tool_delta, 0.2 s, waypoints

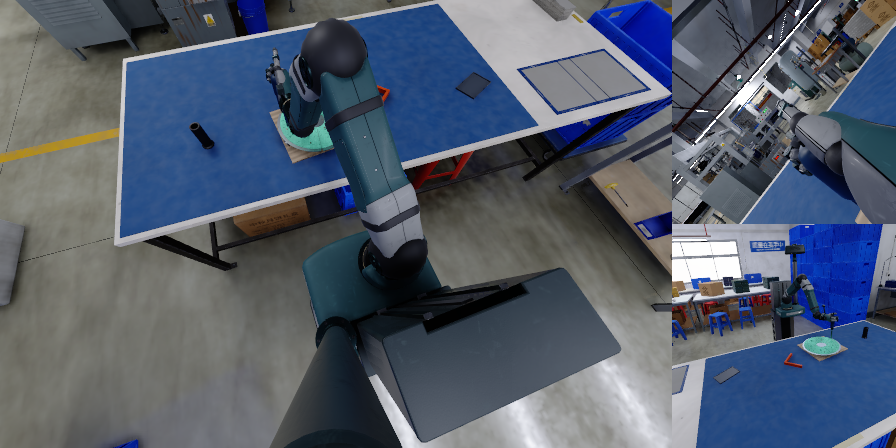R -243 492 709, -91 -7 40, 40 2 91, 0, tips 65 95 80, 22 45 78, 5 45 78. Base. Camera 733, 0 93 36, 100 0 0

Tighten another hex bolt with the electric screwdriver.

R503512471500500500500t498501500i500499494m500501495 B500500499
